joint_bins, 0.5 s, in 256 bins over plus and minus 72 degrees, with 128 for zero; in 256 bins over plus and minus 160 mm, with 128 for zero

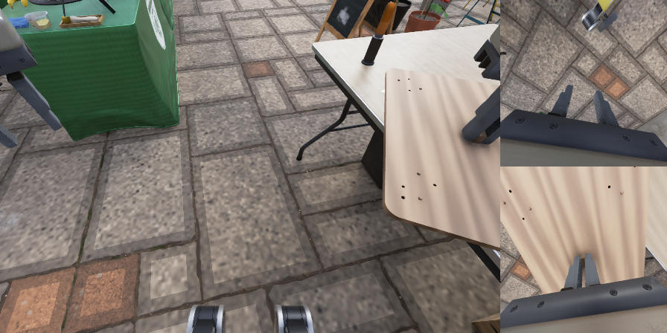R joints 111 74 -86 124 -71 106 74, 327 -294 244, 0 0 -100, -35 -94 0, 7. L joints 119 71 -96 123 -70 103 -88, 333 286 243, 0 0 -100, -63 77 0, 40. Torso joints 335. Base. Head 0 52. Camera 115 0 441, 62 0 -79, 0 -100 0

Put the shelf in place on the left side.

129 137 129 132 129 130 129 0 125 119 128 123 128 125 125 93 128 160 125 113 128 128
